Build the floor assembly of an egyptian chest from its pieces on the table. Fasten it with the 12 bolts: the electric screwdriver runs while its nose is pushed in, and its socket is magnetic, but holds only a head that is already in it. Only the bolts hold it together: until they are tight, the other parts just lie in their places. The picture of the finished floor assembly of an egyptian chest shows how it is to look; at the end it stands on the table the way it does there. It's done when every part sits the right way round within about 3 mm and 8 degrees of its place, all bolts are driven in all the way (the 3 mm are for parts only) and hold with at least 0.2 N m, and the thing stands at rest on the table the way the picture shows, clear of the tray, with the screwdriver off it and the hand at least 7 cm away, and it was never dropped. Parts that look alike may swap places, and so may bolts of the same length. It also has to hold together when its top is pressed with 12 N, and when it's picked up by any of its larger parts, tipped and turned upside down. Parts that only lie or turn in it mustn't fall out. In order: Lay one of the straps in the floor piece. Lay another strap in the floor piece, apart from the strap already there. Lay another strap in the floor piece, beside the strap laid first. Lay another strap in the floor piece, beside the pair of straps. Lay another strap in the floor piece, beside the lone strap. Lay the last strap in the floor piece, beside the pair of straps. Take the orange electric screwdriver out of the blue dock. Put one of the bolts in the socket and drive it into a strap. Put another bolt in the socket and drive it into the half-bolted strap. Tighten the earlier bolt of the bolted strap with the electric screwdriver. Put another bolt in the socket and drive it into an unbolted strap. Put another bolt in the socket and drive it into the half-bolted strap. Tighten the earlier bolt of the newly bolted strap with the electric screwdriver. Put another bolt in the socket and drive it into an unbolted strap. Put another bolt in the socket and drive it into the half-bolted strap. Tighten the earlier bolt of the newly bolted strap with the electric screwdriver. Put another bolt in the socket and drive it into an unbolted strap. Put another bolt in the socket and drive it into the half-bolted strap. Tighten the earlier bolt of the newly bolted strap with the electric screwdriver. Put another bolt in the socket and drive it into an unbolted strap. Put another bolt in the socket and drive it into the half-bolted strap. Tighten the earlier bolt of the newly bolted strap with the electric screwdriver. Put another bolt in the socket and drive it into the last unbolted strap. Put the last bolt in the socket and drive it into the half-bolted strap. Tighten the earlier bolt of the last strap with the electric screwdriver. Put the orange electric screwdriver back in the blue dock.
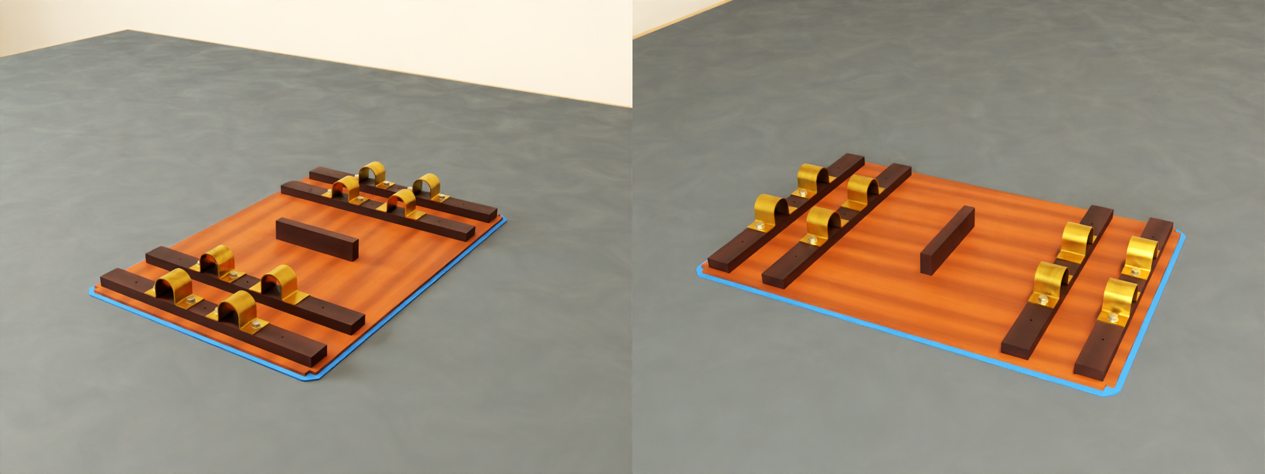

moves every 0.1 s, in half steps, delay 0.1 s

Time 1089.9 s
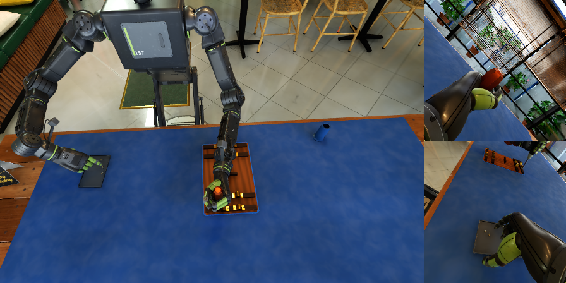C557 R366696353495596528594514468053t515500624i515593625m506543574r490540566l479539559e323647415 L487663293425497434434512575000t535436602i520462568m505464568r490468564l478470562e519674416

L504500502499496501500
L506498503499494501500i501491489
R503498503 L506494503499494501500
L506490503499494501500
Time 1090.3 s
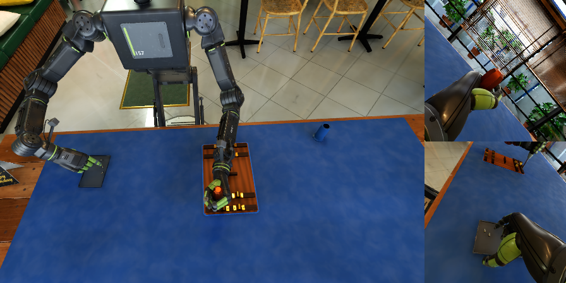C557 R366696353495596528594514468053t515500624i515593625m506543574r490540566l479539559e323647415 L488663292427496432432511572000t535436602i520463568m505464568r491468564l478470562e518675417

L506488503
L503484503
L503482503
L500484503
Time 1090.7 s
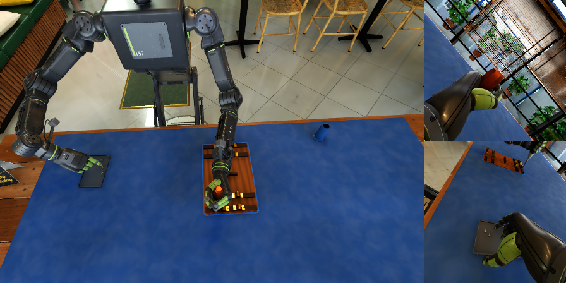C557 R366696353495596529594514468053t515500624i515593625m506543574r490540566l479539559e323647415 L489661292429495430430511571000t535436602i520463568m505464568r491468564l478470562e517675417

hold
hold
hold
hold
hold
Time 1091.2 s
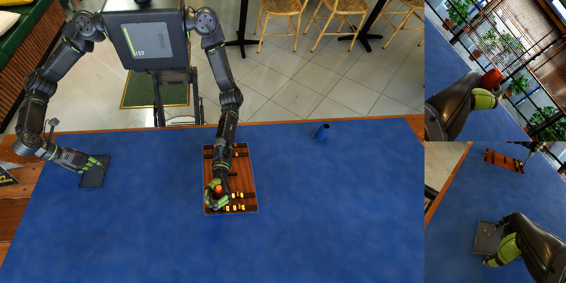C557 R366696353495596529594514468053t515500624i515593625m506543574r490540566l479539559e323647415 L488660292428495430430511571000t535436602i520463568m505464568r491468564l478470562e517675417

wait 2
Li501490490
hold
Lm500490491
hold
L501494501
L501490504
L501486504501504499500
L504482504501508499500
L510478504500508500500
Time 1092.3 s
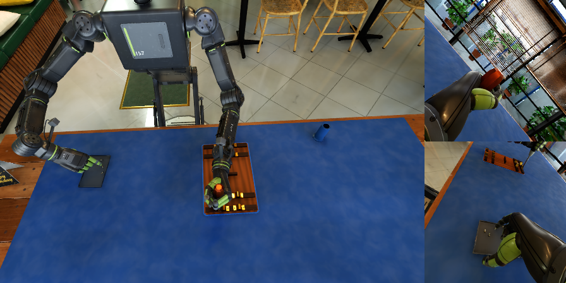C557 R366696353495596529594514468053t515500624i515593625m506543574r490540566l479539559e323647415 L488659293428496431431511572000t535436602i520463568m505464568r491468564l478470562e519674417

L518484505500506500500
L527490505
L531496504
L528500504
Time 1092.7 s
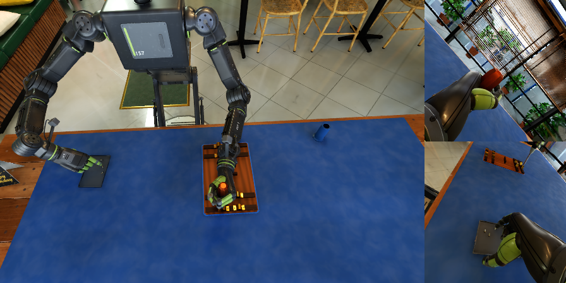C557 R366696353495596529594514468053t515500624i515593625m506543574r490540566l479539559e323647415 L492656293425495434434511574000t535436602i520463568m505464568r491468564l478470562e526671417

L521506502r499488490
L510512502
L503514503m500490490
L500514503
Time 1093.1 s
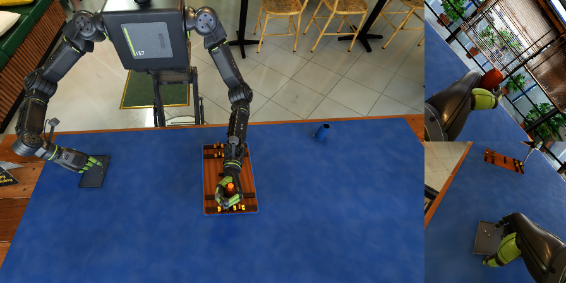C557 R366696353495596529594514468053t515500624i515593625m506543574r490540566l479539559e323647415 L496659293425495434434511574000t535436602i520462568m505464568r491468564l478470562e527671417

L499510501
L500510500
L499506501r499489489
L499506501
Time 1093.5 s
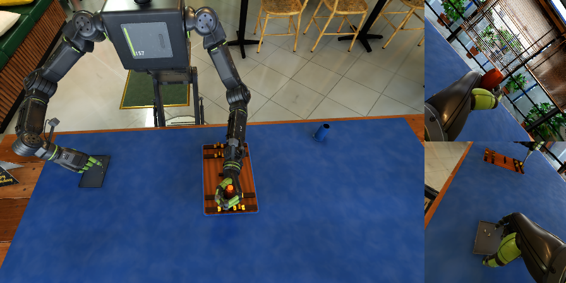C557 R366696353495596528594514468053t515500624i515593625m506543574r490540566l479539559e323647415 L496661293425495434434511574000t535436602i520462568m506464568r491468564l478470562e525672417

L500508500
hold
L503506500
L504506502500500500500
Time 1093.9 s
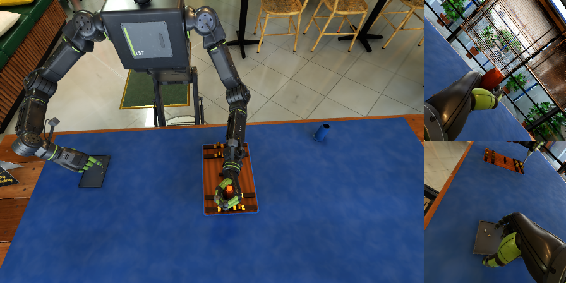C557 R366696353495596528594514468053t515500624i515593625m506543574r490540566l479539559e323647415 L496662293425496434434512575000t535436602i520462568m506464568r491468564l478470562e525671417

L503506503
L503506503
L503508503
hold
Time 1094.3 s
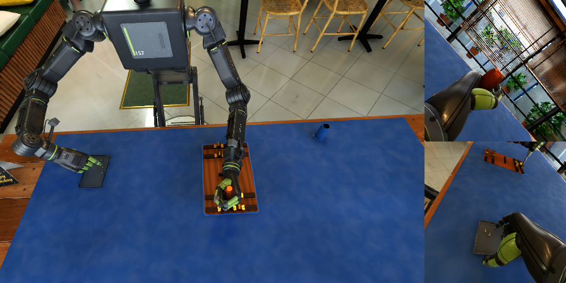C557 R366696353495596528594514468053t515500624i515593625m506543574r490540566l479539559e323647415 L496662293425496434434512575000t535436602i520462568m506464568r491468564l478470562e525671417

L503508503
hold
L501508501
L503506500
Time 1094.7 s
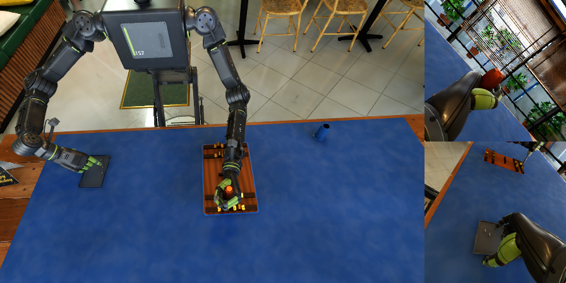C557 R366696353495596528594514468053t515500624i515593625m506543574r490540566l479539559e323647415 L496662293425496434434512575000t535436602i520462568m506464568r491468564l478470562e525672417

Lr498489489
L504506502
L503506503
L503506503
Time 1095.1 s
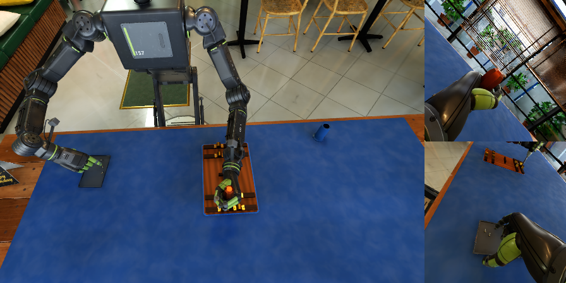C557 R366696353495596528594514468053t515500624i515593625m506543574r490540566l479539559e323647415 L496663293425497434434511575000t535436602i520462568m506464568r491468564l478470562e525671417

L503506503
hold
hold
hold
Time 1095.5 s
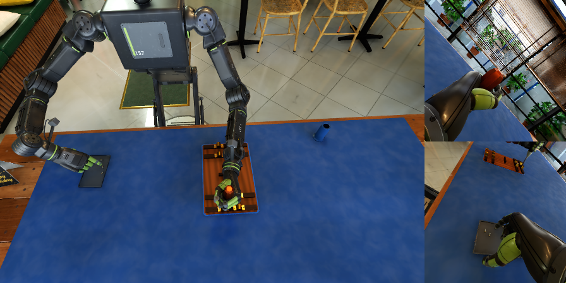C557 R366696353495596528594514468053t515500624i515593625m506543574r490540566l479539559e323647415 L496663293425497434434512575000t535436602i520462568m506464568r491468564l478470562e524672417

L503506503
hold
Lr499489489
hold
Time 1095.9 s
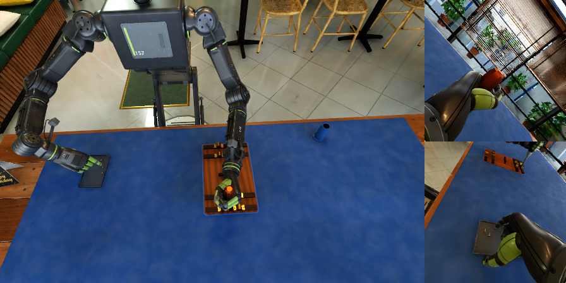C557 R366696353495596528594514468053t515500624i515593625m506543574r490540566l479539559e323647415 L496663293425496434434512574000t535436602i520462568m506464568r491468564l478470562e524672417

Lm499490490
hold
Li501491489
hold
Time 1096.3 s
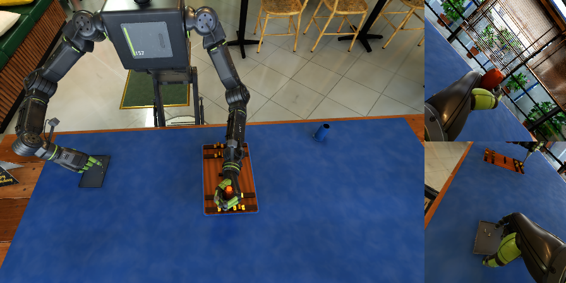C557 R366696353495596528594514468053t515500624i515593625m506543574r490540566l479539559e323647415 L496663293425496434434512574000t535436602i520462568m505464568r491468564l478470562e524672417

hold
hold
hold
hold
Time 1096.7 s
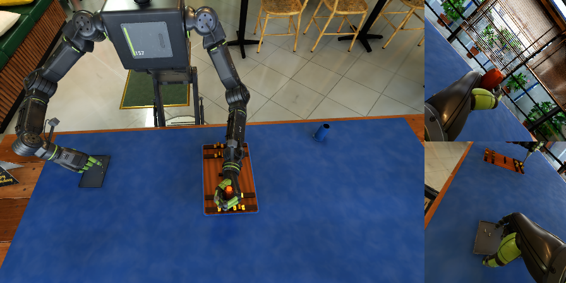C557 R366696353495596528594514468053t515500624i515593625m506543574r490540566l479539559e323647415 L496663293425496434434512575000t535436602i520463568m505464568r491468564l478470562e524672417

Lm500490490
hold
L504504502499498501500
L507500502499494501500
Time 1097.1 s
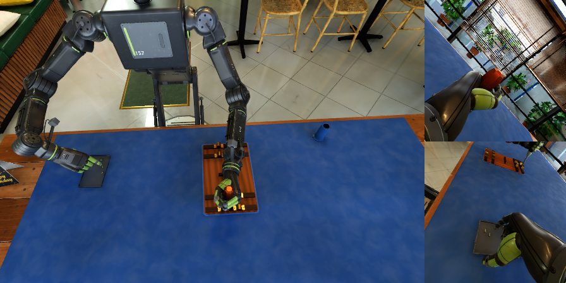C557 R366696353495596528594514468053t515500624i515593625m506543574r490540566l479539559e323647415 L496663293425496434434512574000t535436602i520463568m505464568r491468564l478470562e524672417

L507496502499492501500
L507494502500492500500
L506490503
L504484504
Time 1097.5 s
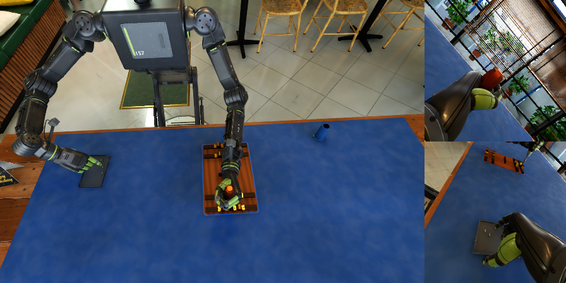C557 R366696353495596529594514468053t515500624i515593625m506543574r490540566l479539559e323647415 L496662293428496431431511571000t535436602i520463568m505464568r491468564l478470562e522673418

L504482504
L503484503
hold
hold
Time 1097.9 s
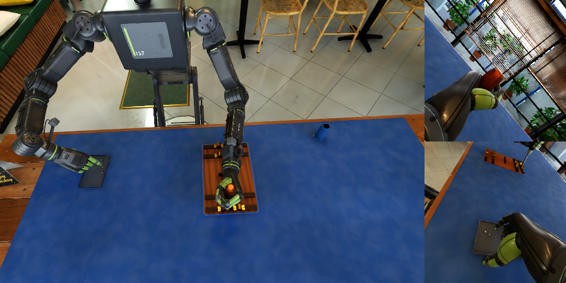C557 R366696353495596528594514468053t515500624i515593625m506543574r490540566l479539559e323647415 L497660293429495430430511571000t535436602i520463568m505464568r491468564l478470562e523673418

L499498501
hold
hold
hold
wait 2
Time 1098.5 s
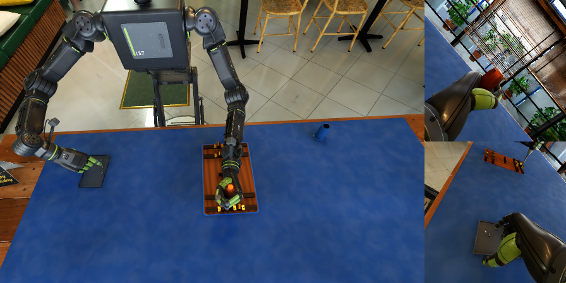C557 R366696353495596529594514468053t515500624i515593625m506543574r490540566l479539559e323647415 L497660293428496430430511571000t535436602i520463568m506464568r491468564l478470562e523673418

hold
Lm500490491
hold
hold
hold
Li502490490
hold
hold
hold
hold
hold
hold
Li501490490
hold
hold
hold
hold
hold
hold
hold
hold
Li501491489m500490490
hold
hold
hold
hold
hold
hold
hold
Li500490490
hold
hold
hold
hold
hold
hold
Li501491489m499490491
hold
hold
hold
Li502490490
hold
hold
Lm500490490
hold
hold
hold
hold
hold
hold
hold
Li501491489
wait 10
Lm500490491
Li500490490
hold
hold
hold
hold
Li501490490
R499500501
R494504500499498501500 Lm500490490
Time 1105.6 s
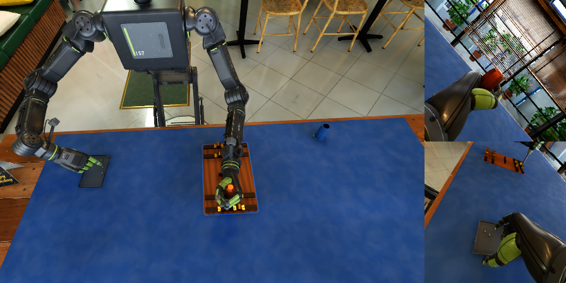C557 R366696353495596528594514468053t515500624i515593625m506543574r490540566l479539559e323647415 L497660293428496430430511571000t535436602i519462568m505464568r491468564l478470562e523673418

R492510497
R490514496
R492516497499500499500 Li502491489
R497510503
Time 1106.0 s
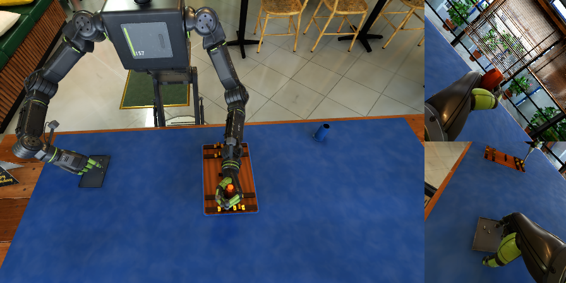C557 R364699352495596528594514469053t515500624i515593625m506543574r490540566l479539559e324648415 L497660293428496430430511571000t535436602i520462568m506464568r491468564l478470562e523673418

R504504507
R507498510
R510498510
R510498507
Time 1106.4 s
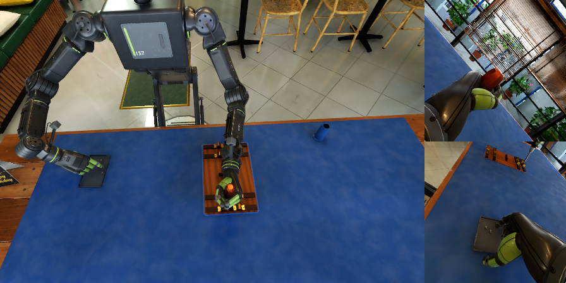C557 R365700354495596528594513469053t515500624i515593625m506543574r490540566l479539559e323649416 L497660293428496430430511571000t535436602i520463568m506464568r491468564l478470562e523673418

R507496504
R504490504
R503482503500502500500t500504499i500494496 Li501490490
R504476499499512499500t500509494i500488486
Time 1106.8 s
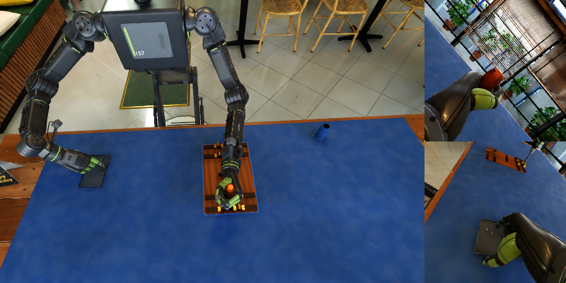C557 R366699354495596528594514469053t515500624i515593625m506543574r490540566l479539559e323649416 L497660293428496430430511571000t535436602i520463568m506464568r491468564l478470562e523673418

R507472493499524499500t500512486i501487483
R512476489499540496500t500511484i501490487
R516484485496554493500t501510488i501490495
R519492485494562494500t501512494i501490499
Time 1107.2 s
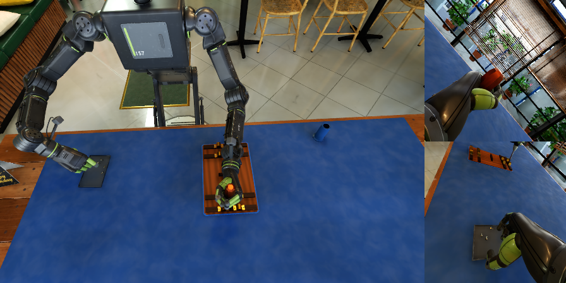C557 R369694351506596526582510443028t516516608i516575608m506543574r490540566l479539559e320647420 L497660293428496430430511571000t535436602i520463568m506464568r491468564l478470562e523673418

R519500485494564494500i501488500
R519508485493564496500t501510499i501488500 L500496503500498500500
R517514483493564496500i501495500
R519522485493564496500t501505500i501496500
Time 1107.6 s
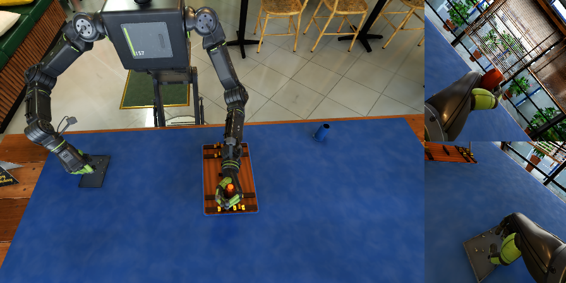C557 R373696347519597516547505412009t517528606i518561608m506543574r490540566l479539559e318648427 L497660293429495430430511570000t535436602i520463568m506464568r491468564l478470562e522673418

R519528488492558497500t500506500
R516528490493544498500t500499499i501495498
R511520495496530498500t501507496i502488494m500500497r500501498l500500498
R506510497499516499500t502514492i503483490r500500497 L501496501
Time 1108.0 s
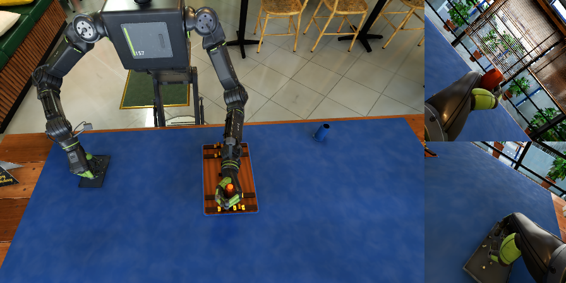C557 R376702344524597505517501401004t517532606i519558607m506543574r490540566l479539559e319653431 L497660293429495430430511570000t535436602i520463568m506464568r491468564l478470562e522673418

Rt502516492i503486491m500500497l500500497
Rt499494503i498510505m500500499r501500500l501500500
Rt499497503m500500502r500500502l500500502
Rr500500502l500500502
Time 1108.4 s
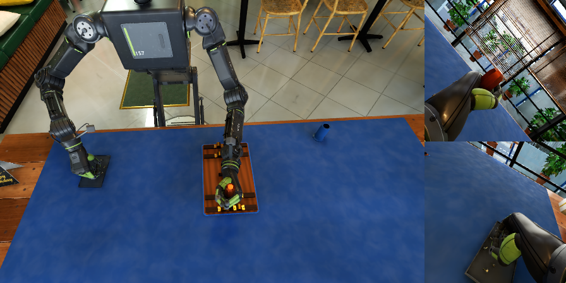C557 R377703343524597503512500401000t518537604i519553605m507543571r490540564l479539557e321655431 L497660293429495430430511570000t535436602i520463568m506464568r491468564l478470562e522673418

Rt500499502r500500502l500500502
Rm500500502
hold
Li500490490
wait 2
Lr499489488
R500498503
Li501491489
hold
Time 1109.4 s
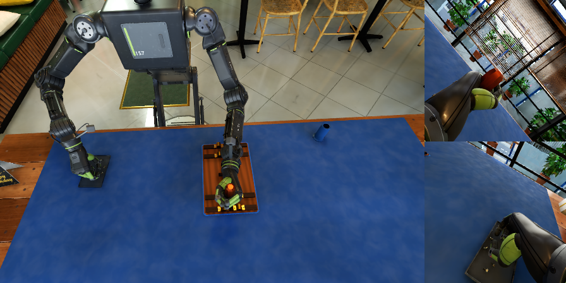C557 R377703343524597503512500401002t518534607i518560608m507543574r490540566l479539560e321655431 L497660293429495430430511570000t535436602i520463568m506464568r491468563l478470562e522673418

Lr499489489
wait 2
Li502490490
R503500500499498501500
R503504497
R503510494500496500500
R503512494
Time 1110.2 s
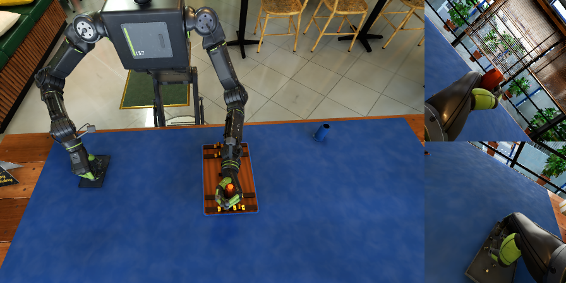C557 R377704343524597503514500401002t518534607i518560608m507543574r490540566l479539560e321656430 L497660293429495430430511570000t535436602i520463568m506464568r491468563l478470562e522673418

R503512497500498500500
R501510499
R500506500
Li501490490
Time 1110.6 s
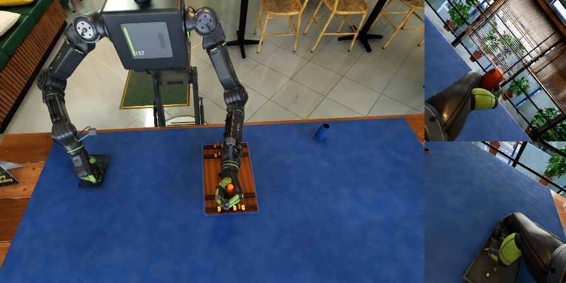C557 R377706342524597504515500401002t518534607i518560608m507543574r490540566l479539560e322656430 L497660293429495430430511570000t535436602i520463568m506464568r491468563l478470562e522673418

Lm499490491
hold
hold
Lr498489490
Rt500501500
Lm500490491
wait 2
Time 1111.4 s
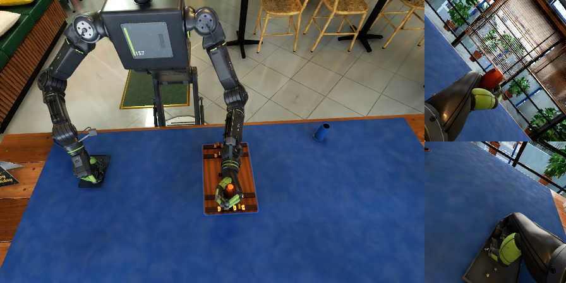C557 R377707342524597504515500401001t518535606i518560608m507543574r490540566l479539560e322657430 L497660293429495430430511570000t535436602i520463568m505464568r490468564l478470562e522673418

R501500501
hold
R500502503t499499500
hold
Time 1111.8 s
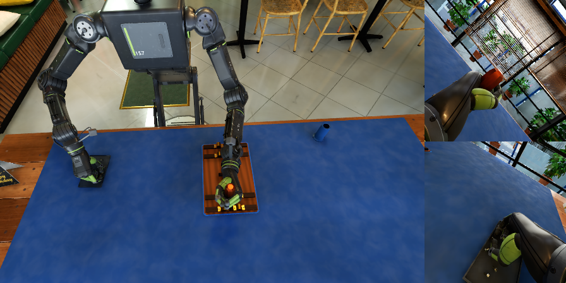C557 R377707342524597504515500401001t518536606i518560608m507543574r490540566l479539560e323657430 L497660293429495430430511570000t535436602i520463568m505464568r490468564l478470562e522673418

R500502503 Lr499489489
hold
Ri500499501
Lm500490490
Rt500503501i500495501
hold
Rt500504500i500495500
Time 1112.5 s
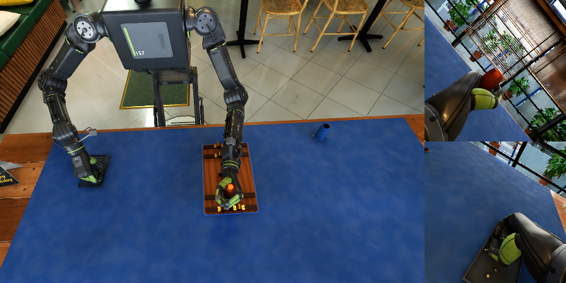C557 R377707342524597503515500401000t517536606i518557608m507543574r490540566l479539560e323657430 L497660293429495430430511570000t535436602i520463568m505464568r491468564l478470562e522673418

Ri501495500
hold
Rt500503500
Rt500500499i500499499m500500499l500500499
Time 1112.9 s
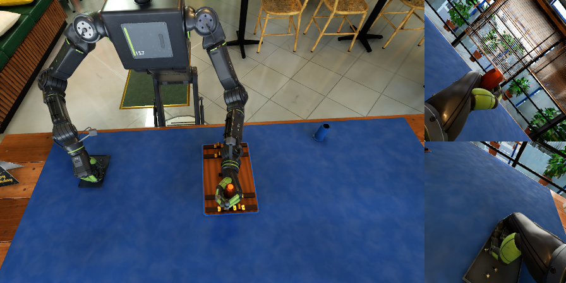C557 R377707342524597503515500401000t517539606i519552608m507543574r490540566l479539560e323657430 L497660293429495430430511570000t535436602i520463568m505464568r491468564l478470562e522673418

Rm500500498r500500498l500500498
R500502503m500500497 Li501491489
Rr500500497l500500498
Rm500500498
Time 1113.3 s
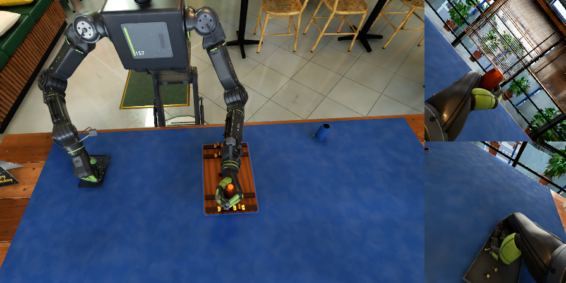C557 R377707342524597504515500401000t517538605i519552607m507543572r490540563l479539557e323657430 L497660293429495430430511570000t535436602i520463568m505464568r491468564l478470562e522673418

Rr500501499
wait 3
Re510512504
hold
hold
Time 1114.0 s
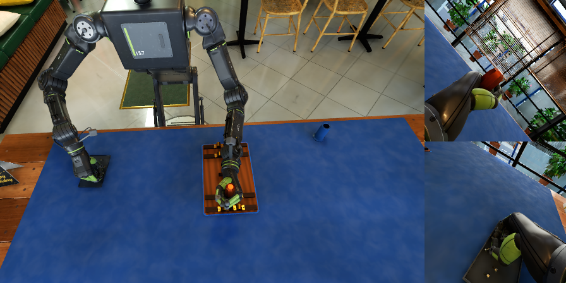C557 R377707342524597504515500401000t517538605i519552607m507543571r490541563l479539557e324658431 L497660293429495430430511570000t535436602i520463568m505464568r491468564l478470562e522673418

Rr500500499 Lr499488490
hold
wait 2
R500498503
Lr499489489
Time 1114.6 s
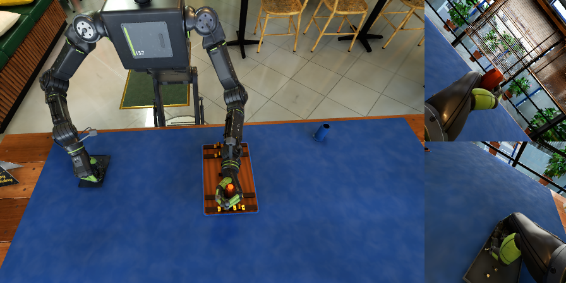C557 R377707342524597504515500401000t517538605i519552607m507543571r490541562l479539557e324658431 L497660293429495430430511570000t535436602i520463568m505464568r491468564l478470562e522673418

R500496503
R501494501
R501494501 Ll499490485
R501494501 Li500490490
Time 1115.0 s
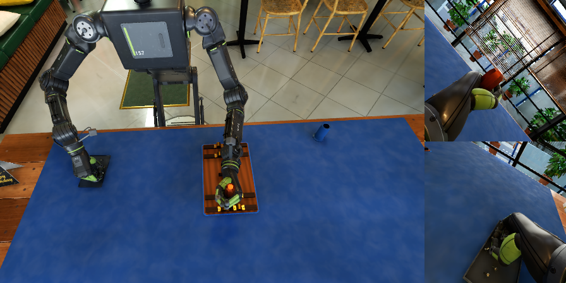C557 R377707342524597504515500401000t517538605i519552607m507543571r490541562l479539557e324658431 L497660293429495430430511570000t535436602i520463568m505464568r491468564l478470562e522673418

hold
hold
Li501490490
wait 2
Ll500490485
R500494503t501503499i501497499m500500498r500500499l500501499
R500490503m500500497r500500497l500500498
R501484501t501504499m500500497l500501498
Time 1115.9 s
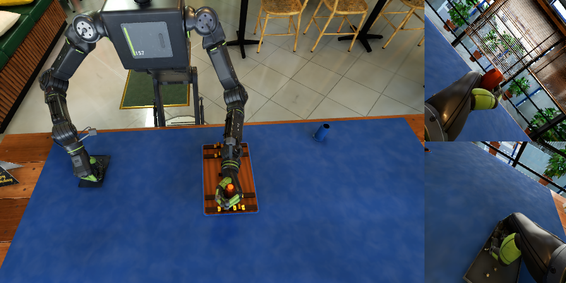C557 R377706342524597504515500401000t518538605i519552607m507543570r490541562l479540557e323658431 L497660293429495430430511570000t535436602i519462568m505464568r491468564l478470562e522673418

R500480500i500497498m500500497r500500497l500501498 Li502490490
R500480500i500496498m500500497l500501498
R500484503r499501498l500501498 Lm500490491
R500490503m500501498l500501498
